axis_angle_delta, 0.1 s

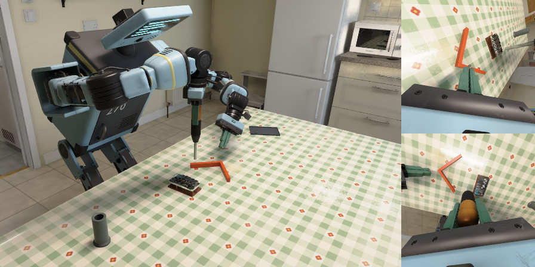R 492 -19 1008, 0 0 -100, 50 -87 0, 34. L 501 155 840, 12 -70 -71, -59 -62 52, 2. Base. Camera 1109 -866 1429, -52 74 -41, 81 59 3

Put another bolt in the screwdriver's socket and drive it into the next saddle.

right position: 0.0 0.0 0.1; gripper: 0.0
left position: -0.3 -1.9 -0.4; rotation: -0.08 -0.65 -0.76 9.3; gripper: 0.0
base: 0.0 0.0 0.0
